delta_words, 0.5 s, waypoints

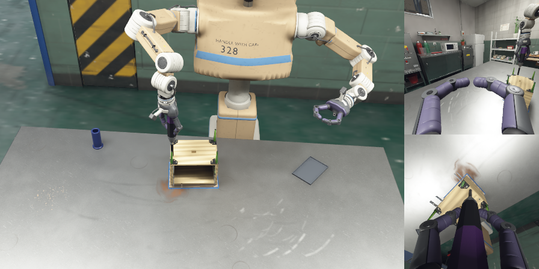R -87 1129 1299, 8 99 9, -73 -1 69, 27, tips 0 -26 145, 0 18 146. L 471 1057 1287, -74 0 -68, -68 -1 74, 5, tips 0 11 130, 0 -11 131. Base. Camera 1416, 2 66 75, 100 -3 0

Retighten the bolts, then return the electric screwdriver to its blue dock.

R left 1 down 7 close 15t500526489i500462478 L right 0 close 1t500500500i500500500 B500500500
